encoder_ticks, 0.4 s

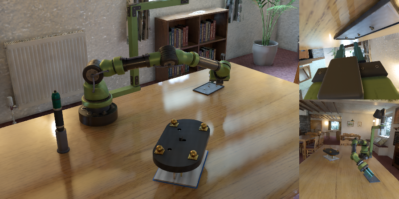R joints -51 75 42 51 1 60 72, 77 645 44, -65 49 -58, -60 -80 0, 30. Camera 1268 -612 718, -74 52 -42, 58 81 -2
1471,2904,2531,2631,2063,2727,2864,30

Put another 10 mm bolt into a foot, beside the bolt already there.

1442,2937,2531,2561,2052,2767,2847,30
